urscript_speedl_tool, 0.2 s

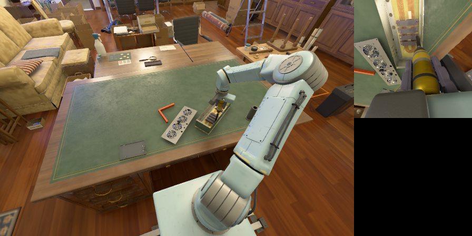R 242 596 610, 1 100 0, 87 -1 -49, 32. Base. Camera 1526, 0 76 65, 100 0 0

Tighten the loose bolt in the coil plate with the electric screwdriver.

speedl(in_tool([-0.005, -0.009, 0.003, 0.00, 0.00, 0.00]), a=5)
rq_move(255)
set_base([0.000, 0.000, 0.00])
